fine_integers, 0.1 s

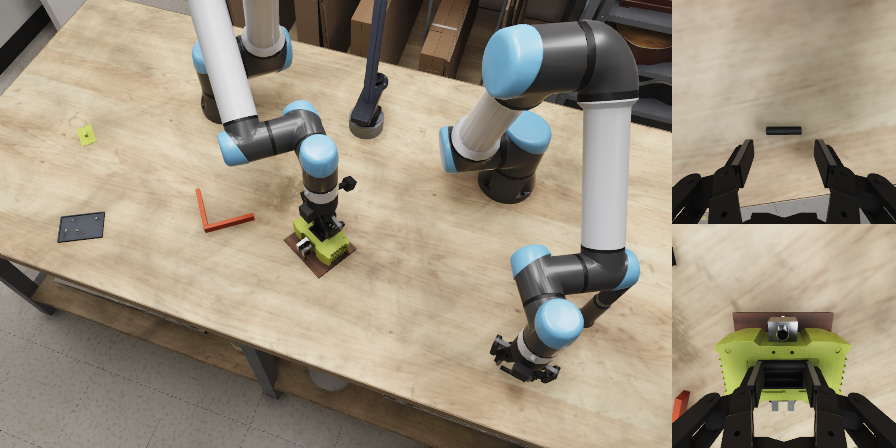R 403 18 90, 0 0 -100, 50 87 0, 42. L 580 526 54, 0 0 -100, 20 98 0, 62. Camera 1011 281 1221, -47 -18 -86, -34 94 -1
40349,1837,8973,8053,30321,13,4171,58042,52629,5381,3211,31245,40,6230

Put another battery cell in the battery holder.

40354,1842,8963,8052,30322,20,3513,57822,52657,4581,3214,31245,40,5329
